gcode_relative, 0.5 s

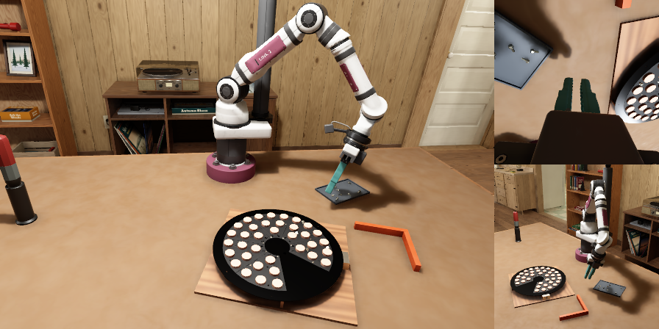R 241 257 65, 7 -36 -93, 82 -50 26, 10. Camera 951 -117 520, -88 16 -46, 16 99 4

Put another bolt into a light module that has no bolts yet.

G91 G1 X-47.3 Y69.6 Z-10.4 A20.4 B-1.1 C-16.6 S10.1
